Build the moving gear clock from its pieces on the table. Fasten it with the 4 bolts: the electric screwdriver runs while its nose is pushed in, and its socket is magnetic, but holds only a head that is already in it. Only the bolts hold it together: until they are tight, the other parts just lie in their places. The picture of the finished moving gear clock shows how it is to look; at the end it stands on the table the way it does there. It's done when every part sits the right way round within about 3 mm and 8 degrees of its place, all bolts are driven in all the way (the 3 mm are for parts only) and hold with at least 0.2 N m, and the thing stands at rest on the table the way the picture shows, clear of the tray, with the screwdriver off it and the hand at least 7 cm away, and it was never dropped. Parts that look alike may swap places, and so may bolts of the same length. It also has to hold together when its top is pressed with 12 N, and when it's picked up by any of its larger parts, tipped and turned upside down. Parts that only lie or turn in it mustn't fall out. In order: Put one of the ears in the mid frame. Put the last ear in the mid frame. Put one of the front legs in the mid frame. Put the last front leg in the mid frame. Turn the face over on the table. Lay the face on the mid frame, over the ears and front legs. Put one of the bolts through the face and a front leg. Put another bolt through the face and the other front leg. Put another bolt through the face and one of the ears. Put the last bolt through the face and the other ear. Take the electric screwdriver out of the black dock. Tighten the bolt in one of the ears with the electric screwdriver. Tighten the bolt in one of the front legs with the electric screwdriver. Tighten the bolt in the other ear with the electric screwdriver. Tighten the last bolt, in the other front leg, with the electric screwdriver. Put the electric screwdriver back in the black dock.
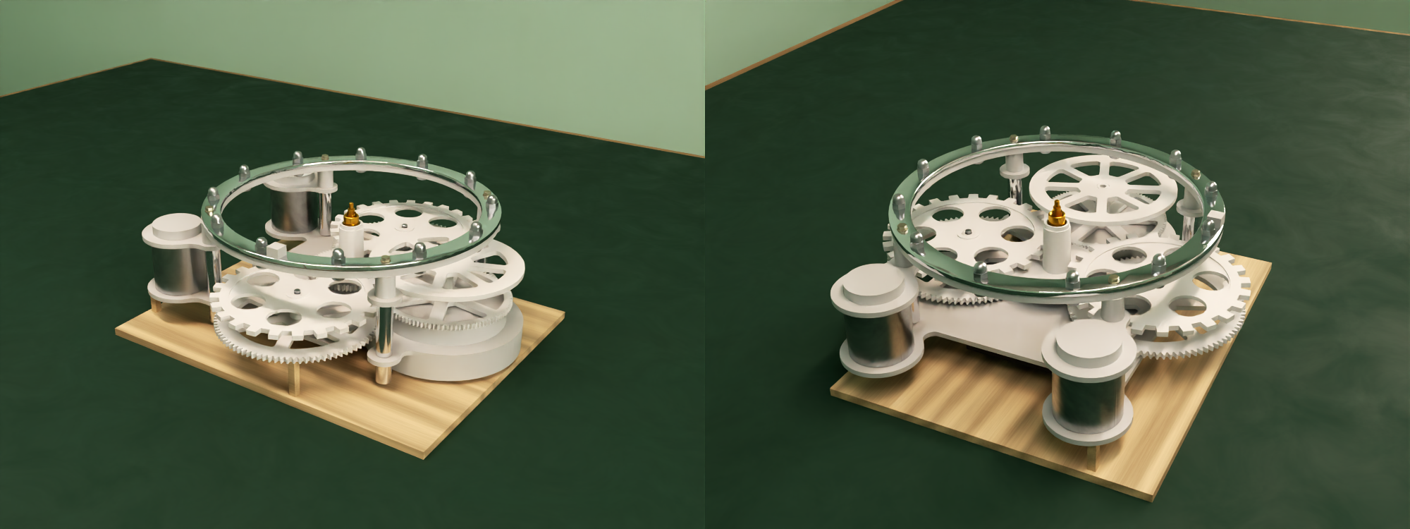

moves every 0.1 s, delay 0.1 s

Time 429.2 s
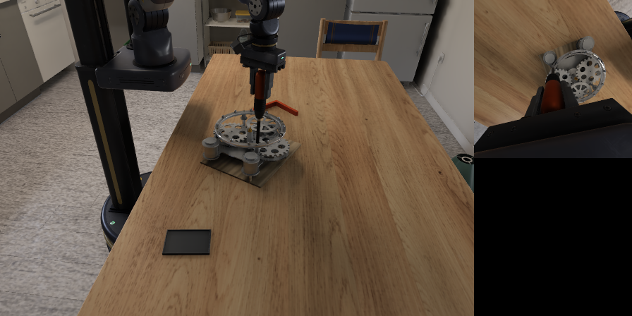C535 R517603472498600500419499559033e466505526

hold
R499505501
hold
hold
hold
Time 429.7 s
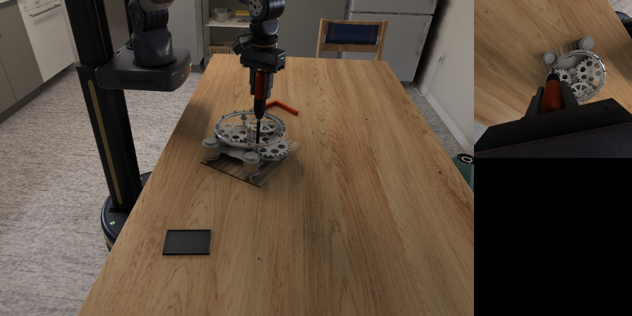C535 R517603472498600500419499559033e466505526

R500505501
hold
hold
R499506501
hold
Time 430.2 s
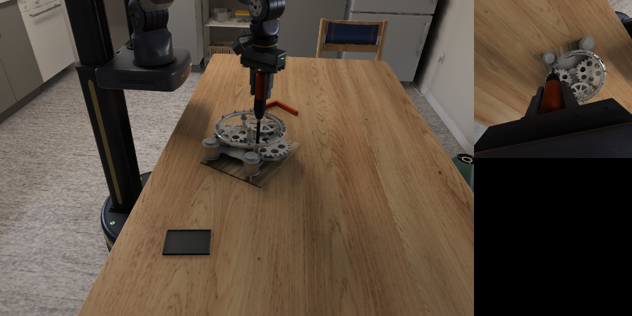C535 R517603472498600500419499559033e466505526

hold
R500505501
hold
hold
R499505501
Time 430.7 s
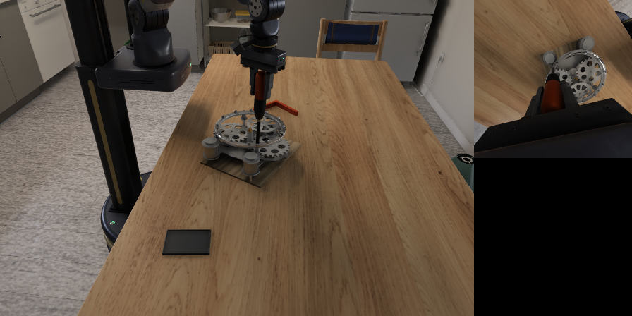C535 R517603472498600500419499559033e466505526

hold
hold
R500506501
hold
hold
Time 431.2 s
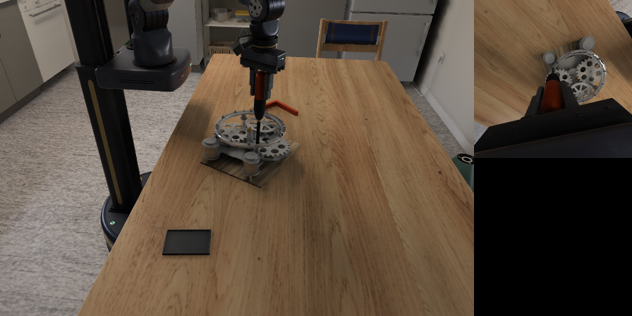C535 R517603472498600500419499559033e466505526

R499505501
hold
hold
R500505501
hold
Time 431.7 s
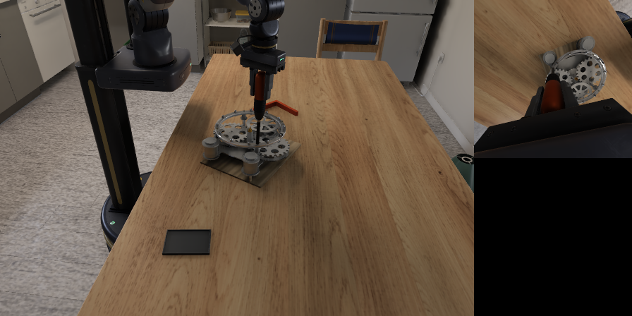C535 R517603472499600500419499559033e466505526

hold
R499506501
hold
hold
R500505501
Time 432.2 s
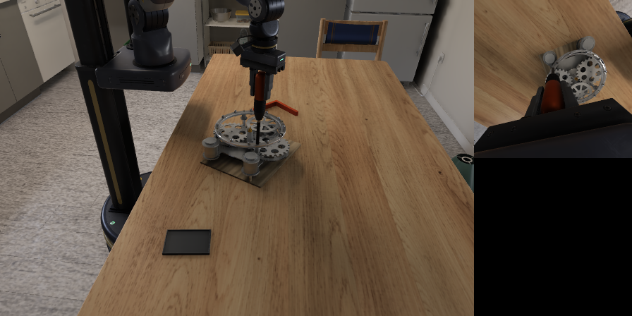C535 R517604472499600500419499559033e466505526

hold
hold
R499505501
hold
R499506501
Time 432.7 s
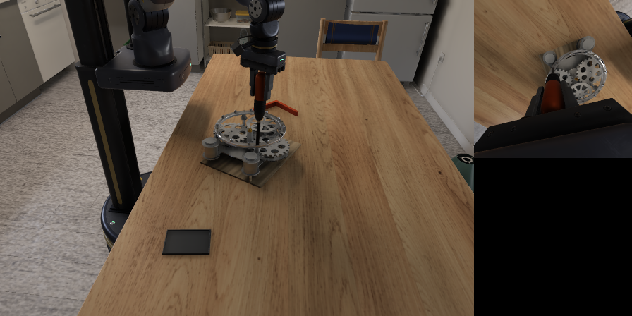C535 R517604472498600500419499559033e466505526

hold
R500505501
hold
hold
R499506501
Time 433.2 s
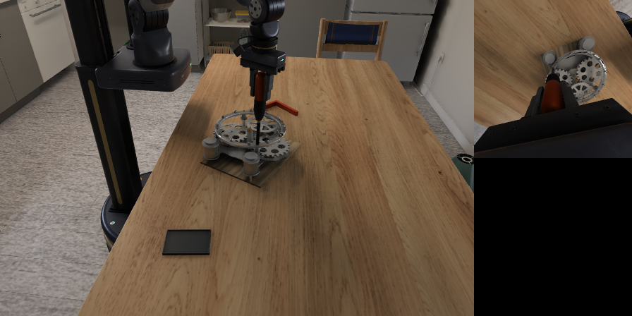C535 R517604472498600500419499559033e466505525

hold
hold
R500505501
hold
hold
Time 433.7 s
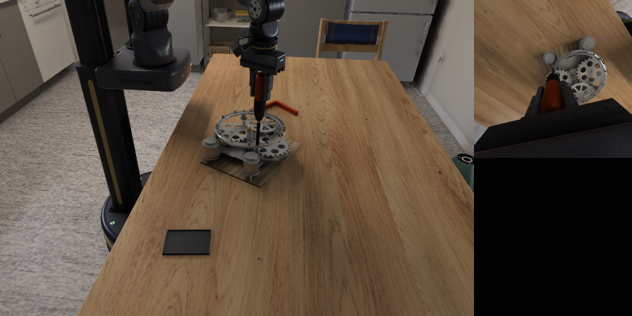C535 R517604472498600500419499559033e466505525

R500506501
hold
hold
R499505501
hold
